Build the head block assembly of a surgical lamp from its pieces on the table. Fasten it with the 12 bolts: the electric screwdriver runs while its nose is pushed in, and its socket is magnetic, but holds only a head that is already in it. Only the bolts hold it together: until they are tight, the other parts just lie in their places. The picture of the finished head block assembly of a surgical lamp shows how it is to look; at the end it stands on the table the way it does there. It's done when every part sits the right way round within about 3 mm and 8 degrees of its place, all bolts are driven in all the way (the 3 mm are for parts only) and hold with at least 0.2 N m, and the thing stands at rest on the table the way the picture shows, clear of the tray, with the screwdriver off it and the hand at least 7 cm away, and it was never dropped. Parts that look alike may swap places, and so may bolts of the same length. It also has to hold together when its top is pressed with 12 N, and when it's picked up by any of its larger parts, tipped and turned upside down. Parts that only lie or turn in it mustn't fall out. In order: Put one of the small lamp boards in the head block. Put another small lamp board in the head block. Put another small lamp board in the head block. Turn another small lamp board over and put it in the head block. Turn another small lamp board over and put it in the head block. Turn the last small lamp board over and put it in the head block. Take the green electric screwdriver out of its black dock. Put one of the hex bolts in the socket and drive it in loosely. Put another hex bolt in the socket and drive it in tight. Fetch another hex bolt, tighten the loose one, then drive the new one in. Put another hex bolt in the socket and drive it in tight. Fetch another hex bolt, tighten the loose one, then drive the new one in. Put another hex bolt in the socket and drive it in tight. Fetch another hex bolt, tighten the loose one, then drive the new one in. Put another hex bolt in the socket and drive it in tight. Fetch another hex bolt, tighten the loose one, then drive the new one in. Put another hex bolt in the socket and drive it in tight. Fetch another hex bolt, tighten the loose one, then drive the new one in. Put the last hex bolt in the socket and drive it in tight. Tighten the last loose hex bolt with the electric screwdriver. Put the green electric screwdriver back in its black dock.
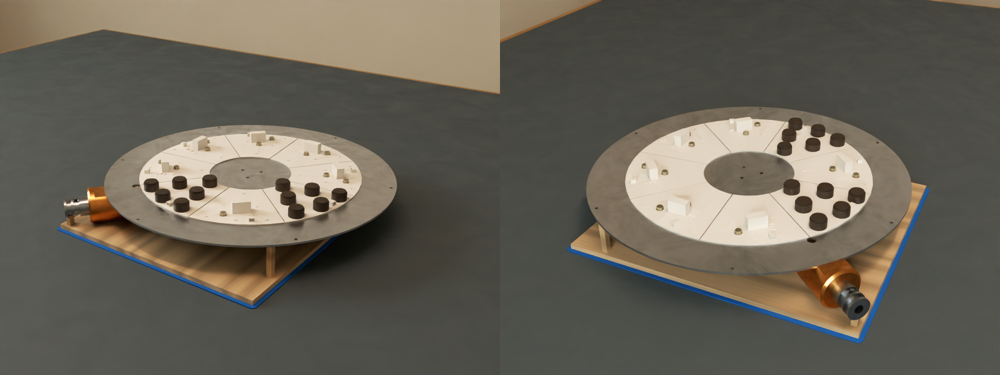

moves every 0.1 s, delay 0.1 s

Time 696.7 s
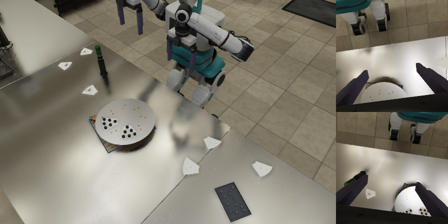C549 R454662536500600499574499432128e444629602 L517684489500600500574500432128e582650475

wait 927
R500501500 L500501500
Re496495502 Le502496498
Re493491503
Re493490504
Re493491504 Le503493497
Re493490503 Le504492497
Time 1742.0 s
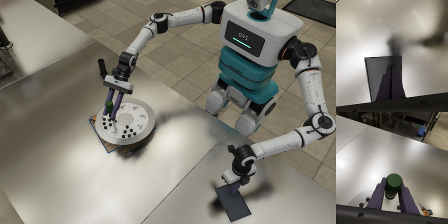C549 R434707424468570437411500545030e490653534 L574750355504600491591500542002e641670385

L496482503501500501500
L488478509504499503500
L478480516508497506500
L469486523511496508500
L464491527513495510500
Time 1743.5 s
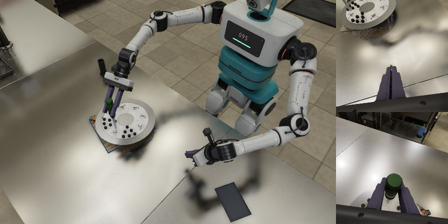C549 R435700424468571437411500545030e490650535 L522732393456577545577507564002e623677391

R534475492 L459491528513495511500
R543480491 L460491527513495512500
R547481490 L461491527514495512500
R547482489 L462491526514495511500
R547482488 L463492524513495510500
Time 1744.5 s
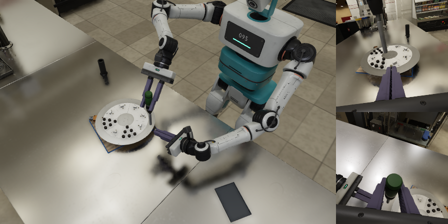C549 R481679413467571438411499546030e492635530 L487724418429534561565500576002e604689408

R509511498
R502512500
R500507501
hold
hold
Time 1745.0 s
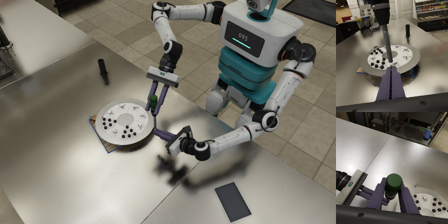C549 R484684412467571437411500546030e492636529 L487724418429535561565500576002e604689408

hold
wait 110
R500502500
R500504499500499500500
R500505499
R500505500
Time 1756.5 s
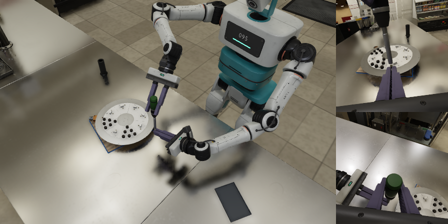C549 R484685412468571437411500545030e492637529 L487724418429535561565500576002e604689408

R500504500
R500502500
R501501500
hold
R501500501
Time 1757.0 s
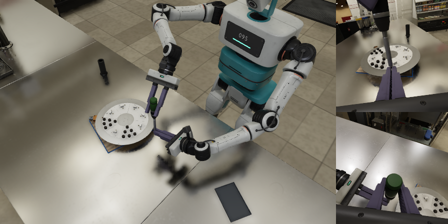C549 R484687412468571437411500545030e492638529 L487724418429535561565500576002e604689408

R500500502
R500500501
R500500500500499500500 L500499500
R501500499501494500500
R502500499500489500500
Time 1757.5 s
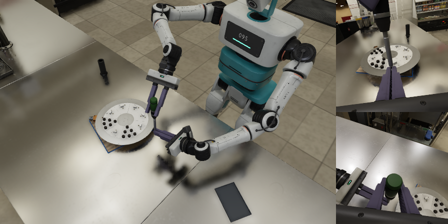C549 R484687412469571437410499543030e492638529 L487724418429535561565500576002e604689408

R503500499500487500500e497501509
R503500499500486500500
R503499499500486500500
R503500500500487500500
R503499500500487500500
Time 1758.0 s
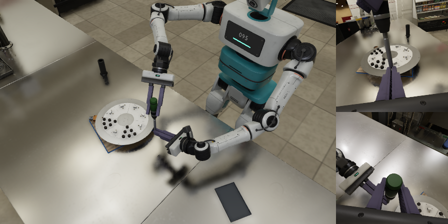C549 R486687411486571431402500519030e490640533 L487724418429535561565500576002e604689408

R503499500500487500500
R502499500500492500500
hold
hold
hold
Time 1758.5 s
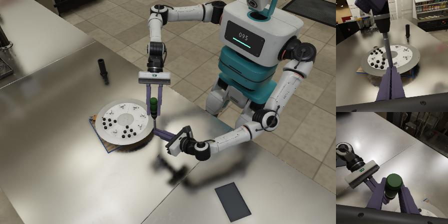C549 R487687411496571430400500505030e490642534 L487724418429535561565500576001e604689408

hold
hold
hold
hold
hold
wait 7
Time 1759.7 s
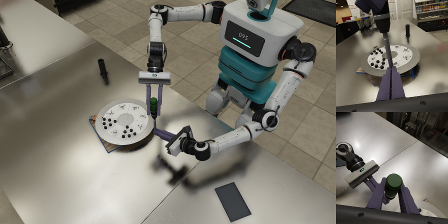C549 R487687411496571430400500505030e490642534 L487724418429535561565500576001e604689408

hold
hold
hold
hold
hold
hold
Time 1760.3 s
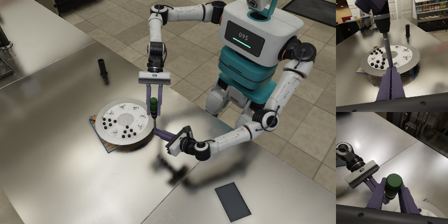C549 R487687411496571430400500505030e490642534 L487724418429535561565500576001e604689408

hold
hold
hold
hold
hold
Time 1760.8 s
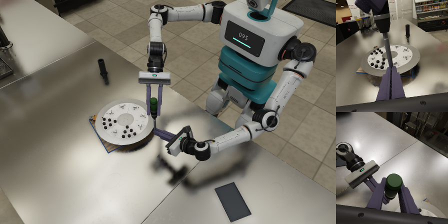C549 R487687411496571430400500505030e490642534 L487724418429534561565500576001e604689408

hold
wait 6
L500500500500500500514
L500500500500500500508
hold
hold
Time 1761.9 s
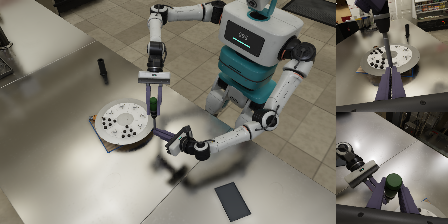C549 R487687411496571430400500505030e490642534 L487724418429535561565500576014e603689408

hold
hold
hold
R501499500
R500496500 L503500499
R498491501 L507499495
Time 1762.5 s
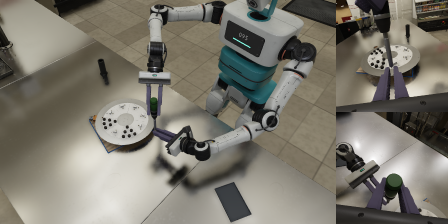C549 R487687411496571430400500505030e490642534 L487724418429535561565500576010e603689408

R489491502500502500500 L515497490
R473497505500505500500 L524495487
R460504507500507500500 L531493486
R451509508500508500500 L536490485
R448510508500509501500 L538489486
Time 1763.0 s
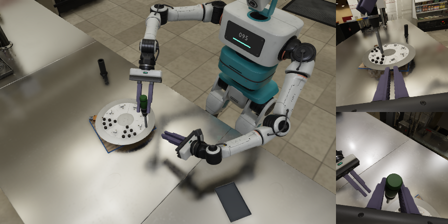C549 R473686413491571430401500513030e490642535 L499722411428535560565500576010e614691403

R448510509499509501500 L536489487
R449511509499509500500 L530491490
R448511509500509500500 L521493493
R451510508500509501500 L512496496
R454510507500508501500 L505498498
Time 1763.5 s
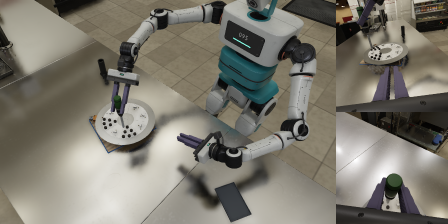C549 R444692419480571433404500529030e490647533 L515717405428535560565500576010e631691397

R462512506500507500500
R475515504500505500500
R487517502500503501500 L500500501
R496517500
R499513500
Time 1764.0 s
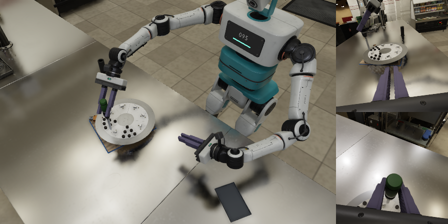C549 R429701421473571435407500538030e492651526 L516716405429534561565500576010e632691397

R501506500
hold
hold
R500499500
hold
hold
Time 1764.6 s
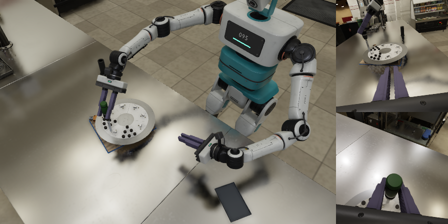C549 R429704421473571435407499538030e493653526 L516717405429535561565500576010e632691397

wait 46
R500501500
R500503500
R500503500
R500501500
hold
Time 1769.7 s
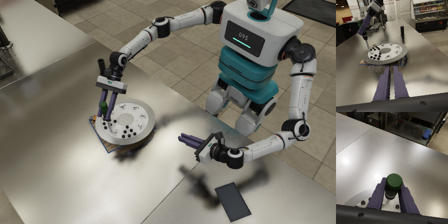C549 R429705421473571435407499538030e493654526 L516717405429535561565500576010e632691397

R501500499
hold
R501500500
R500500502
hold
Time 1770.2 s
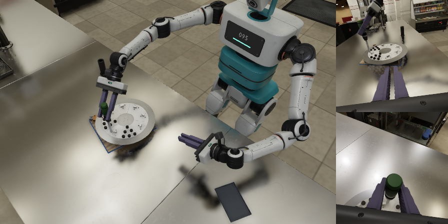C549 R429705421473571435407499538030e493654525 L516717405429534561565500576010e632691397

R500501500
R500502499
R500502500
R500501500
R500501500
hold
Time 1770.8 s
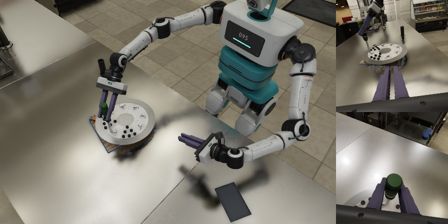C549 R429706421473571435407500538030e493654525 L516716405429534561565500576010e632691397

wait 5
R500502500
R500503500
R500504500
R500506500
R500506500
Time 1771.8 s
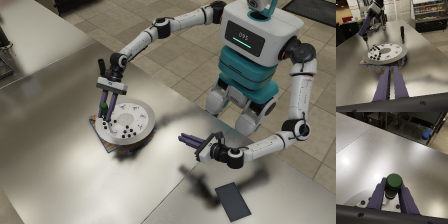C549 R429706421473571435407499538030e493655525 L516716405429534561565500576010e632691397

R500506500
R500506500
R500506500
hold
hold
